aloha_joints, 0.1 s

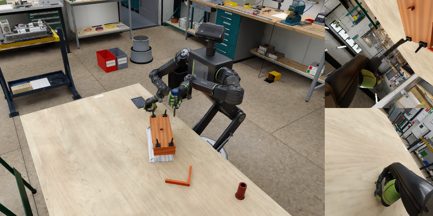R joints 41 35 -71 120 13 -112 105, 408 -166 -4, 2 -2 -100, 77 -64 3, 0, tips 18 39 105, 20 52 107, 6 43 66, -10 40 59, -21 40 53. L joints 108 50 -102 132 23 -102 5, 499 285 331, 48 87 -12, -85 50 18, 0, tips 15 -44 124, 17 -53 123, 6 -42 79, -10 -38 77, -22 -37 74. Torso joints 357. Base. Camera 1193 1204 1103, -45 -69 -56, -84 54 2
[1.877, 0.880, -1.780, 2.306, 0.393, -1.778, 0.083, 0.00, 0.015, -0.044, 0.124, 0.017, -0.053, 0.123, 0.006, -0.042, 0.079, -0.010, -0.038, 0.077, -0.022, -0.037, 0.074, 0.722, 0.609, -1.235, 2.102, 0.224, -1.962, 1.828, 0.00, 0.018, 0.039, 0.105, 0.020, 0.052, 0.107, 0.006, 0.043, 0.066, -0.010, 0.040, 0.059, -0.021, 0.040, 0.053, 0.357, 0.000, 0.000, 0.000]

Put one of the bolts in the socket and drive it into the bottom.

[1.878, 0.881, -1.775, 2.305, 0.400, -1.776, 0.084, 0.00, 0.016, -0.055, 0.119, 0.019, -0.041, 0.118, 0.006, -0.043, 0.074, -0.010, -0.041, 0.066, -0.021, -0.039, 0.060, 0.721, 0.610, -1.237, 2.101, 0.221, -1.960, 1.829, 0.00, 0.018, 0.042, 0.104, 0.020, 0.049, 0.106, 0.006, 0.044, 0.065, -0.010, 0.041, 0.059, -0.021, 0.041, 0.053, 0.357, 0.000, 0.000, 0.000]
